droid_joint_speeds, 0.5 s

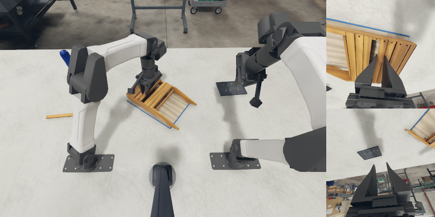R joints -1 -21 103 71 90 0, 291 -303 966, 45 0 -89, 2 100 1, 30. L joints 36 33 72 75 92 0, 365 82 836, 2 2 -100, 60 80 3, 19. Camera -90 -1 1392, 55 -1 -84, -2 -100 0

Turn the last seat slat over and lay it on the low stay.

[0.00, 0.00, 0.00, 0.00, 0.00, 0.00, 0.60, -0.19, -0.08, -0.21, 0.22, 0.05, 0.19, 0.41]
